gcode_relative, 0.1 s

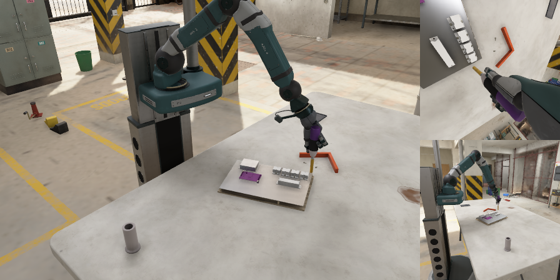R 609 281 182, 84 -18 -52, -22 75 -62, 0, tips 71 93 78, 22 50 86, 5 42 73. Base. Camera 1281 -623 815, -74 48 -48, 56 83 -4

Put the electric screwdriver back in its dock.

G91 G1 X7.0 Y-20.6 Z2.7 A0.2 B-0.1 C-2.1 S0.0
